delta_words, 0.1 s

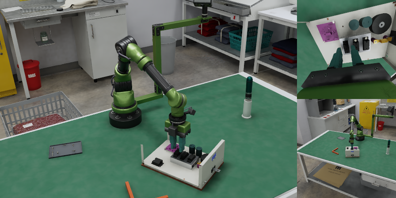R 87 825 1155, 0 100 0, 81 0 -58, 29. Camera 905, -2 46 89, 100 4 0

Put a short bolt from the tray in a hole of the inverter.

R up 7 tipaway 0 open 11
